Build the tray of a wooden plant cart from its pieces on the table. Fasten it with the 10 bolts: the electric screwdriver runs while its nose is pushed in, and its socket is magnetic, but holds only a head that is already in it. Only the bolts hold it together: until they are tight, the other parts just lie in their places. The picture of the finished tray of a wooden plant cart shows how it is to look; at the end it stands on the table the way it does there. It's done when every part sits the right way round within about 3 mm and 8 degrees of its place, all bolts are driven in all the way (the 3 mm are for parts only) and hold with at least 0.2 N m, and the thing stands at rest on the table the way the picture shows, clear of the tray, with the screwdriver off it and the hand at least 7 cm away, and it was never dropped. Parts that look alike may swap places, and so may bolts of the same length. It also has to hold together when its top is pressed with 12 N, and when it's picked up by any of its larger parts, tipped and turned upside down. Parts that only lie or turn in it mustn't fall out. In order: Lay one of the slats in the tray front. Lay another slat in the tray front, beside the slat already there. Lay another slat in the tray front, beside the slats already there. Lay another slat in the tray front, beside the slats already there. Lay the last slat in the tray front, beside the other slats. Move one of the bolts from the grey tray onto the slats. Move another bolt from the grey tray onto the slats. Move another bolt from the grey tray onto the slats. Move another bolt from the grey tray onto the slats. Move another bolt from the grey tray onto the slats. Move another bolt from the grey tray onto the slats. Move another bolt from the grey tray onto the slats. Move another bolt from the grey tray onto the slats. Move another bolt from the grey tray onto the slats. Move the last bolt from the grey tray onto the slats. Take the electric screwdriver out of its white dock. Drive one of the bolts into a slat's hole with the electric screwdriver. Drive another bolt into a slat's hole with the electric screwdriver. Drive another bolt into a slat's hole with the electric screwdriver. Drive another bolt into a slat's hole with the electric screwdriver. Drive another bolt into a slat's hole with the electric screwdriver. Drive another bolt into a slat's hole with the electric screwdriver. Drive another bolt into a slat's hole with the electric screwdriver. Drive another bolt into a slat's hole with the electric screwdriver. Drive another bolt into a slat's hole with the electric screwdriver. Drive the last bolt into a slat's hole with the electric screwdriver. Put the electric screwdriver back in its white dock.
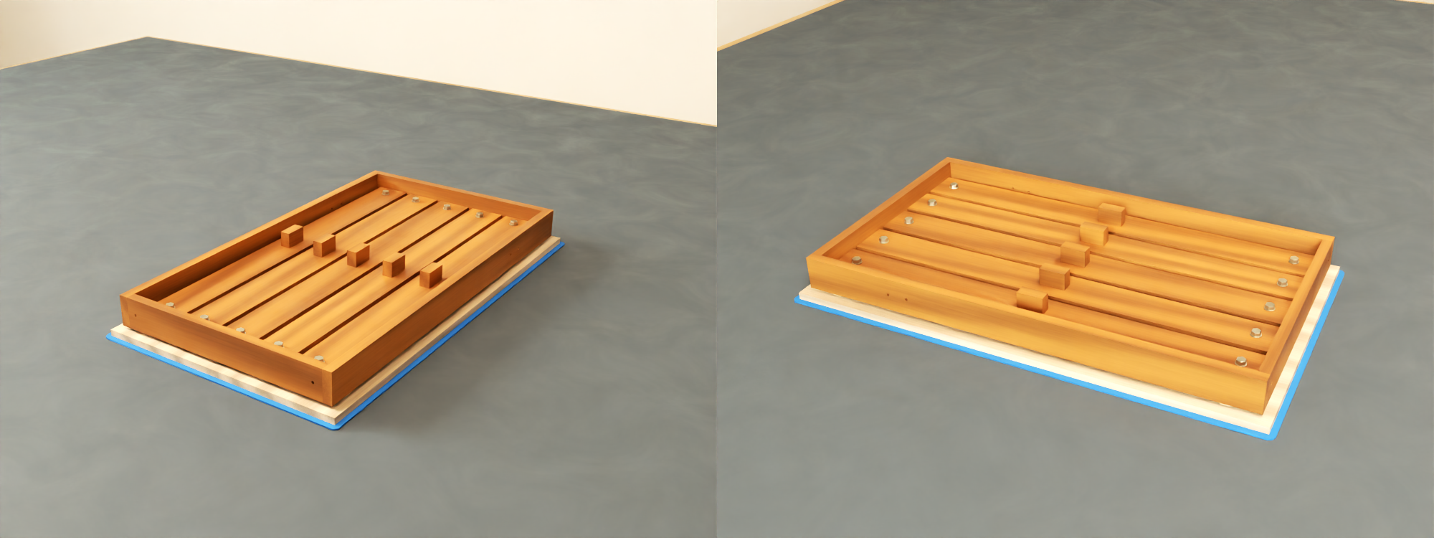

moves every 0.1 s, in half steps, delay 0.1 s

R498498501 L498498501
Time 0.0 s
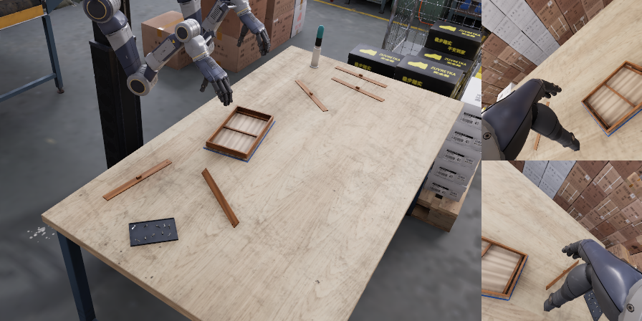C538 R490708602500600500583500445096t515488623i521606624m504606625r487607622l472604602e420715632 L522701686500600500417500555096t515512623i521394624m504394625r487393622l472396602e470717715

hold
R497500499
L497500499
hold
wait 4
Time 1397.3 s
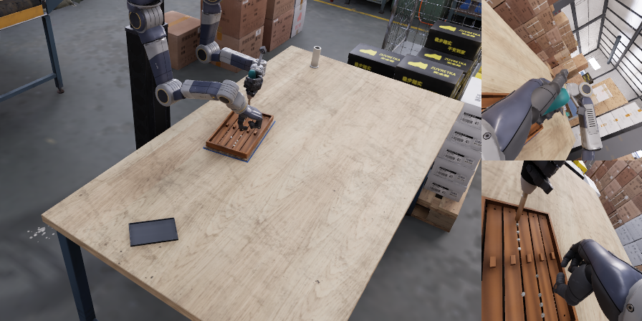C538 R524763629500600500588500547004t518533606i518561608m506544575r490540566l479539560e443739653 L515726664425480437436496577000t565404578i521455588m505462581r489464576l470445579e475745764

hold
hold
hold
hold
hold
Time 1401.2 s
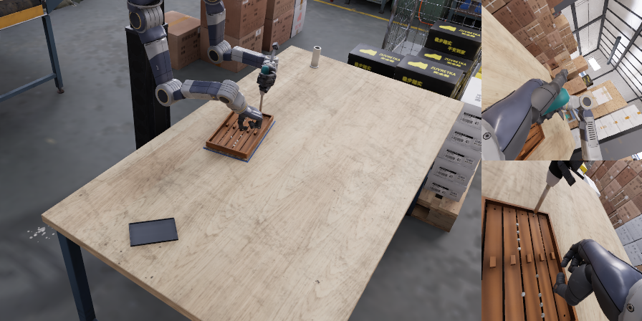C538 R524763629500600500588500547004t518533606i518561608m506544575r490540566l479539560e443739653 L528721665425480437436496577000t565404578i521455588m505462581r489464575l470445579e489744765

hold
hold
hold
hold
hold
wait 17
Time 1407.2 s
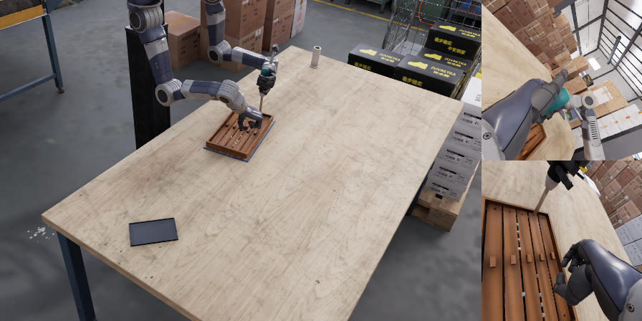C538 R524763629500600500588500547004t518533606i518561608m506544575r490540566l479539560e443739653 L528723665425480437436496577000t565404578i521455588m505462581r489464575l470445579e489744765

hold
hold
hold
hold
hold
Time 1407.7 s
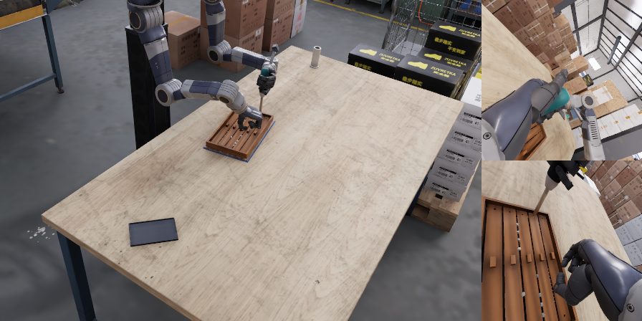C538 R524763629500600500588500547004t518533606i518561608m506544575r490540566l479539560e443739653 L528723665425480437436496577000t565404578i521455588m505462581r489464575l470445579e489744765

hold
hold
hold
hold
hold
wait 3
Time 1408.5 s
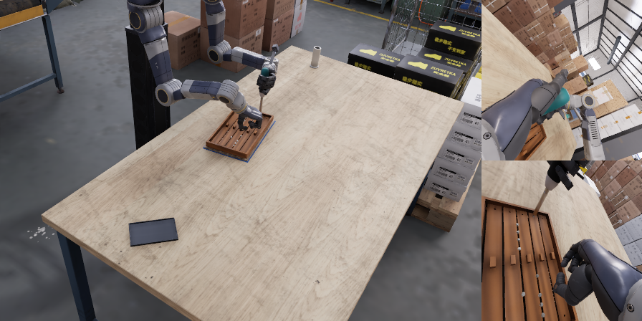C538 R524763629500600500588500547004t518533606i518561608m506544575r490540566l479539560e443739653 L528723665425480437436496577000t565404578i521455588m505462581r489464575l470445579e489744765

hold
hold
hold
hold
hold
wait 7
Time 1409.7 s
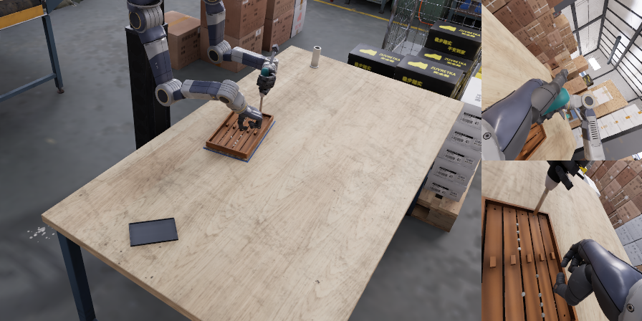C538 R524763629500600500588500547004t518533606i518561608m506544575r490540566l479539560e443739653 L528723665425480437436496577000t565404578i521455588m505462581r489464575l470445579e489744765

hold
hold
hold
hold
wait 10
L499500503
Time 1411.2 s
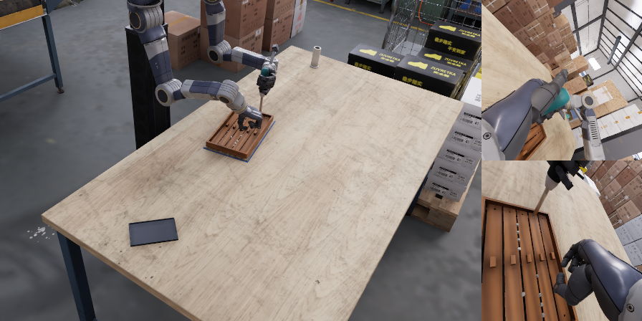C538 R524763629500600500588500547004t518533606i518561608m506544575r490540566l479539560e443739653 L528723665425480437436496577000t565404578i521455588m505462581r489464575l470445579e489744765

L499496503
hold
L499494503r500500497
hold
L498498501
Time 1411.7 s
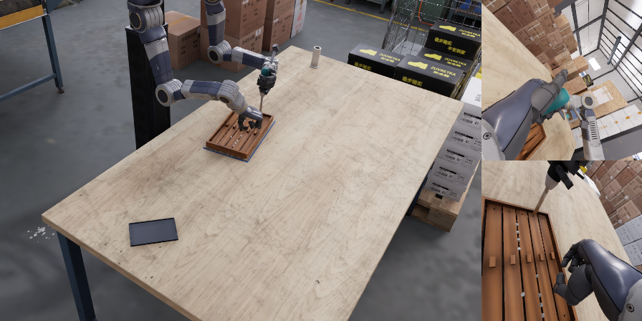C538 R524763629500600500588500547004t518533606i518561608m506544575r490540566l479539560e443739653 L528723665425480437436495577000t565404578i521455588m505462581r489464575l470445579e489744765

L498502501
L498504501
L498504501
hold
hold
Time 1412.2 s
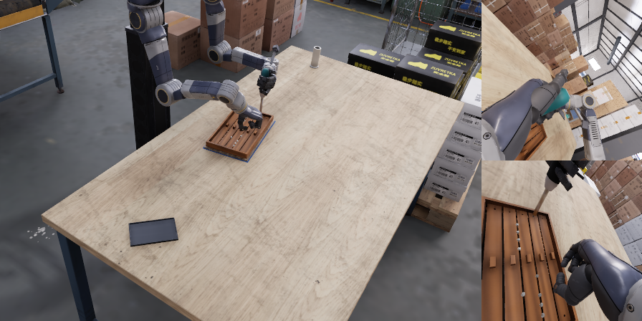C538 R524763629500600500588500547004t518533606i518561608m506544575r490540566l479539560e443739653 L528724665425480437436495577000t565404578i521455588m505462581r489464575l470445579e489744765

hold
hold
hold
hold
hold
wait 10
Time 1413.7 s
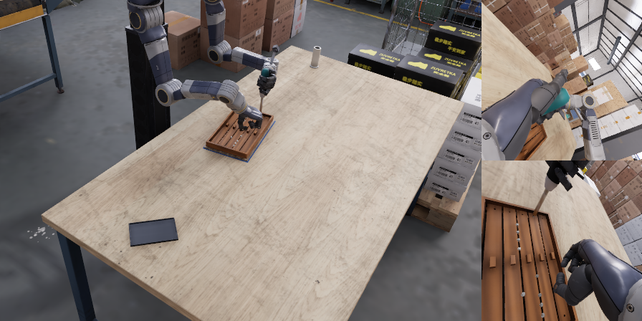C538 R524763629500600500588500547004t518533606i518561608m506544575r490540566l479539560e443739653 L528724665425480437436496577000t565404578i521455588m505462581r489464575l470445579e489744765

hold
hold
hold
hold
hold
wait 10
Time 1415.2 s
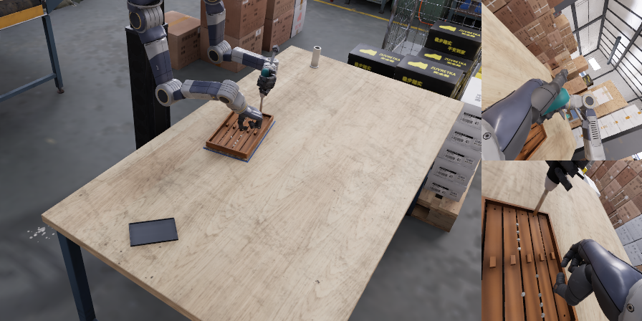C538 R524763629500600500588500547004t518533606i518561608m506544575r490540566l479539560e443739653 L528724665425480437436496577000t565404578i521455588m505462581r489464575l470445579e489744765

hold
hold
hold
hold
hold
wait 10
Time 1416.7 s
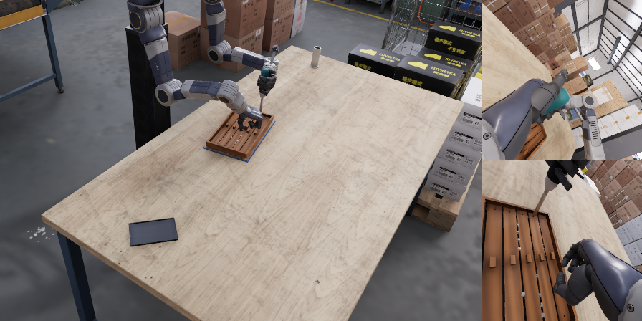C538 R524763629500600500588500547004t518533606i518561608m506544575r490540566l479539560e443739653 L528724665425480437436496577000t565404578i521455588m505462581r489464575l470445579e489744765

hold
hold
hold
hold
hold
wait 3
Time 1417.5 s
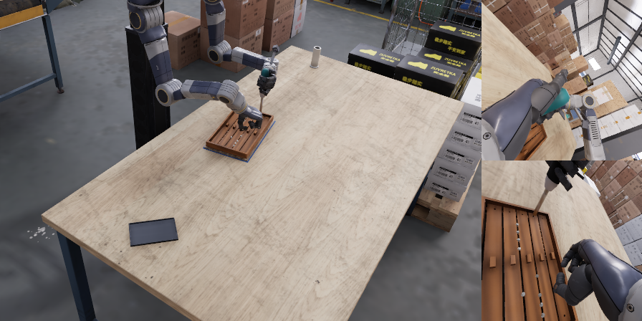C538 R524763629500600500588500547004t518533606i518561608m506544575r490540566l479539560e443739653 L528724665425480437436496577000t565404578i521455588m505462581r489464575l470445579e489744765

hold
hold
hold
hold
hold
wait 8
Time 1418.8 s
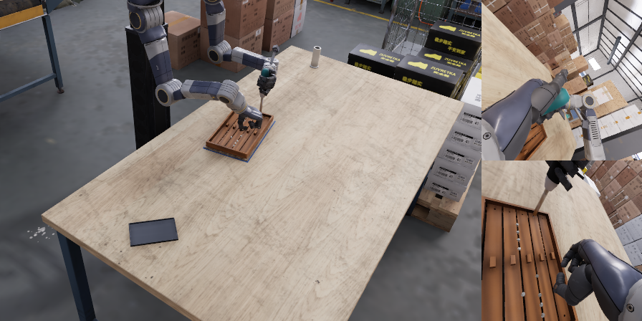C538 R524763629500600500588500547004t518533606i518561608m506544575r490540566l479539560e443739653 L528724665425480437436496577000t565404578i521455588m505462581r489464575l470445579e489744765

hold
hold
hold
hold
hold
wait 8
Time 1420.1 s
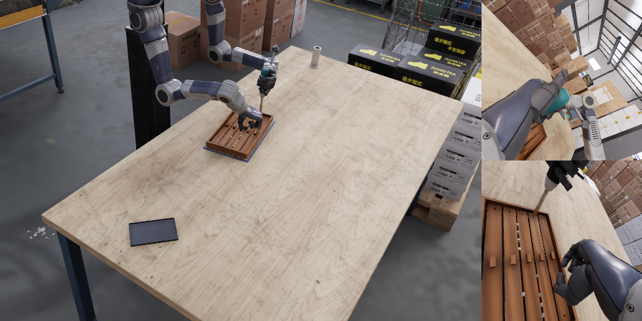C538 R524763629500600500588500547004t518533606i518561608m506544575r490540566l479539560e443739653 L528724665425480437436496577000t565404578i521455588m505462581r489464575l470445579e489744765

L498500501
L498504501
L497506502
L497508502
L498506501
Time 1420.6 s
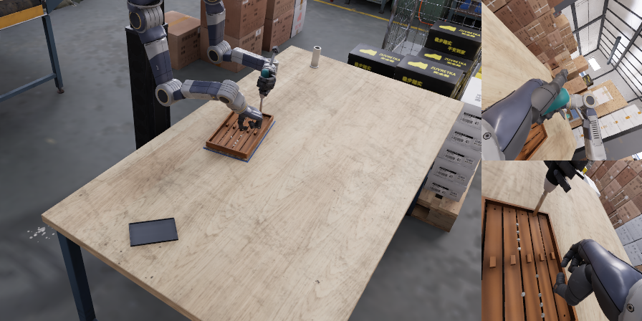C538 R524763629500600500588500547004t518533606i518561608m506544575r490540566l479539560e443739653 L528725665425480437436496577000t565404578i521455588m505462581r489464575l470445579e488744765

L498508501
L500508500
L500508500
hold
hold
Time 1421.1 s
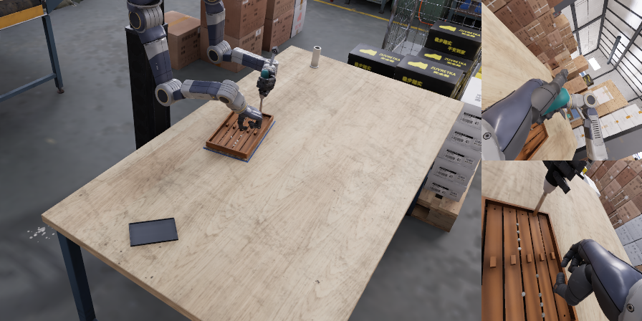C538 R524763629500600500588500547004t518533606i518561608m506544575r490540566l479539560e443739653 L528726665425480437436496577000t565404578i521455588m505462581r489464575l470445579e489744765

hold
hold
L500506500
hold
hold
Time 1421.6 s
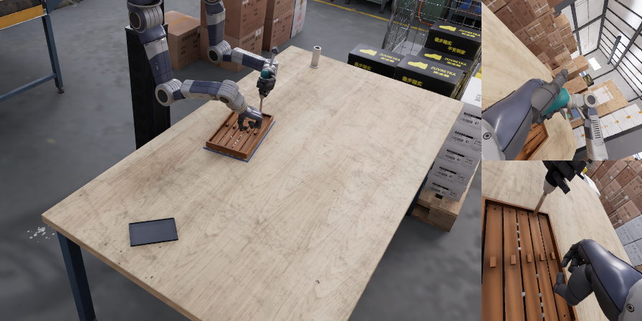C538 R524763629500600500588500547004t518533606i518561608m506544575r490540566l479539560e443739653 L528726665425480437436496577000t565404578i521455588m505462581r489464575l470445579e489744765

L498506501
hold
hold
L500506500
hold
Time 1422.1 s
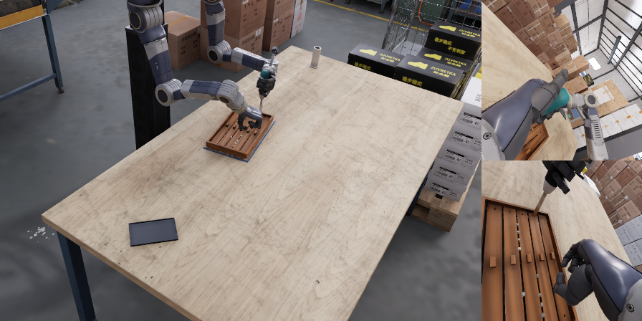C538 R524763629500600500588500547004t518533606i518561608m506544575r490540566l479539560e443739653 L528726665425480437436496577000t565404578i521455588m505462581r489464575l470445579e488744765

hold
L499506503
hold
hold
hold
